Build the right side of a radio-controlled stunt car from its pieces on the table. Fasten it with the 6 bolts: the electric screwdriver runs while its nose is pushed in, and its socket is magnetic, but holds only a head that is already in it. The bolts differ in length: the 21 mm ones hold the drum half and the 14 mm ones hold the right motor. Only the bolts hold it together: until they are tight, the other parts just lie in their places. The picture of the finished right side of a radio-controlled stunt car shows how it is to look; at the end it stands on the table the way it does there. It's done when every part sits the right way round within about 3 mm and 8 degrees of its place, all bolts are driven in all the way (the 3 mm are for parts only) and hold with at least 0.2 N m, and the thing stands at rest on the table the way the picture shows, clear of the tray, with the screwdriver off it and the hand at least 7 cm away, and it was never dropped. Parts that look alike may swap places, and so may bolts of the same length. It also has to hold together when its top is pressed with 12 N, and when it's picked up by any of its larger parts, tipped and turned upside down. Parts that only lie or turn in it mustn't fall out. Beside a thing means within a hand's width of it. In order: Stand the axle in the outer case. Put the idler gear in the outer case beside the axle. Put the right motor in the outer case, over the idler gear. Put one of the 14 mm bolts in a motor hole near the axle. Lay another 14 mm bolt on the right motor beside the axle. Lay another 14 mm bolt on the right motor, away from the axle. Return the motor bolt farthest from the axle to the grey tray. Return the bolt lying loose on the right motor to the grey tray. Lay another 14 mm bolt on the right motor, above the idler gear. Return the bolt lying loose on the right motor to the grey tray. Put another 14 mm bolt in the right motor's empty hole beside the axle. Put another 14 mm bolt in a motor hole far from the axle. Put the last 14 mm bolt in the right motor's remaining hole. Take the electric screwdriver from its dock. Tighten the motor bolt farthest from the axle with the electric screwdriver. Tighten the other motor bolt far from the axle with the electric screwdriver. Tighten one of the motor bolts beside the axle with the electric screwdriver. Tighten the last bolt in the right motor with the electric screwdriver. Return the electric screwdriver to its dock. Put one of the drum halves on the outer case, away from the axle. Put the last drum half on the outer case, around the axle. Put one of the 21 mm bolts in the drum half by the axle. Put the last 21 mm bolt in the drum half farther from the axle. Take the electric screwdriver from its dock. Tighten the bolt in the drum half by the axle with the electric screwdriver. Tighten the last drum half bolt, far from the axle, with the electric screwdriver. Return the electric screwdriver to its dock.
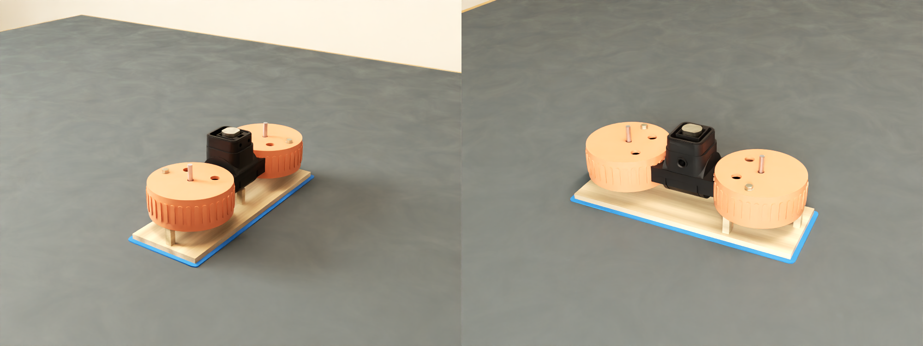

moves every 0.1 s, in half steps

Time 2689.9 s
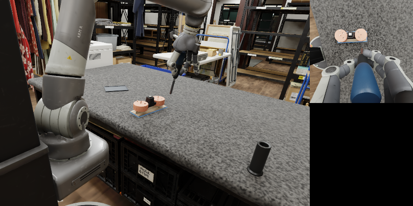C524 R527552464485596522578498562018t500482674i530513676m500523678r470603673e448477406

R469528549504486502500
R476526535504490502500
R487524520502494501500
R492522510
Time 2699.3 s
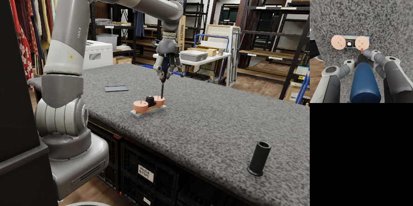C524 R515561479498600503573499568018t500482674i530513676m500523678r470603673e439480416

hold
hold
hold
hold
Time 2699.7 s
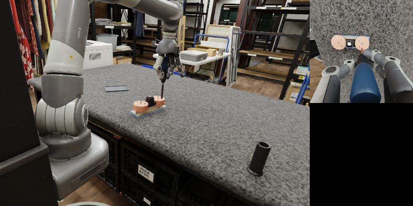C524 R515561479498600503573499568018t500482674i530513676m500523678r470603673e439480416

hold
hold
hold
hold
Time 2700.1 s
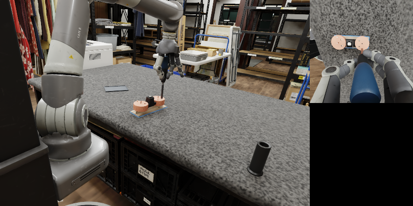C524 R515561479498600503573499568018t500482674i530513676m500523678r470603673e439480416

hold
hold
hold
hold
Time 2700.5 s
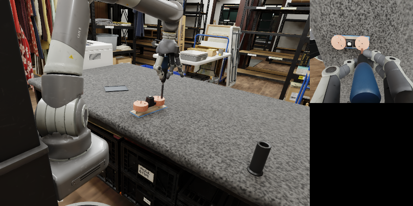C524 R515561479498600503573499568018t500482674i530513676m500523678r470603673e439480416

hold
hold
hold
hold
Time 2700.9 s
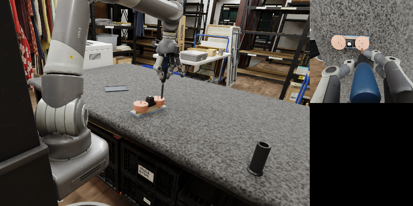C524 R515561479498600503573499568018t500482674i530513676m500523678r470603673e439480416

hold
hold
hold
hold
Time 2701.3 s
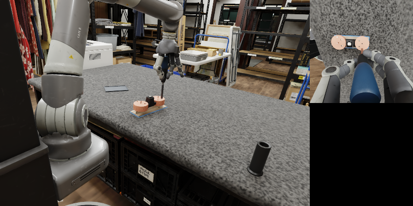C524 R515561479498600503573499568018t500482674i530513676m500523678r470603673e439480416

hold
hold
hold
hold
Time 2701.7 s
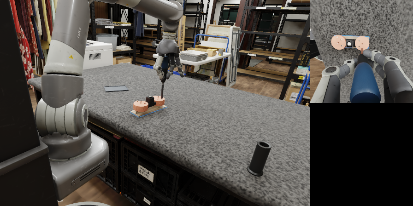C524 R515561479498600503573499568018t500482674i530513676m500523678r470603673e439480416

hold
Rm500473489
hold
hold
